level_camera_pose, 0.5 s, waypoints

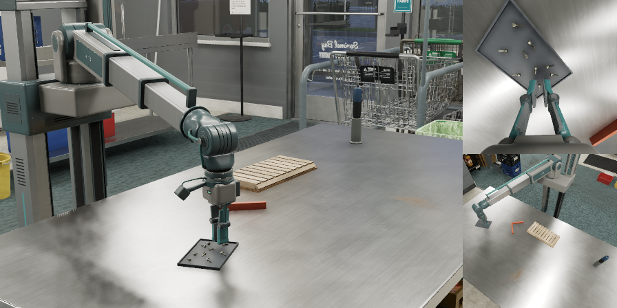R -33 548 1386, 0 100 0, -53 0 85, 11. Base. Camera 578, 0 25 97, 100 1 0
R492637597500600500447500585011 B500500500

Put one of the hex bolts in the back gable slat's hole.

R492640597500600500447500585011
